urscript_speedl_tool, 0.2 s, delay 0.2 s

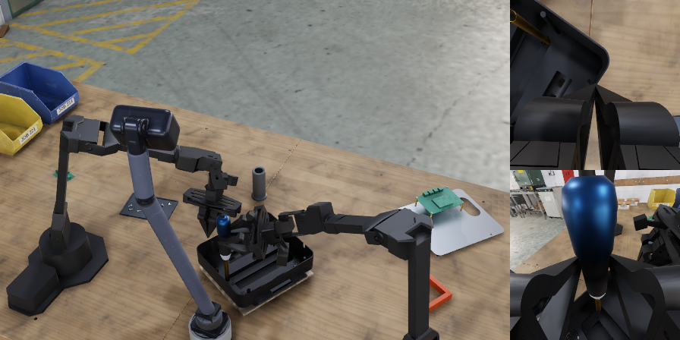R -94 1104 1105, -94 33 8, 9 0 100, 29. L -139 1182 1204, -11 97 -22, -91 -1 40, 0. Camera 1282, -1 63 78, 100 2 0

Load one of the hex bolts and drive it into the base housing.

speedl(in_tool([-0.010, -0.003, 0.001, 0.00, 0.01, -0.02]), a=5) # right
rq_move(159) # right
speedl(in_tool([0.000, 0.000, 0.000, 0.00, 0.00, 0.00]), a=5) # left
rq_move(255) # left
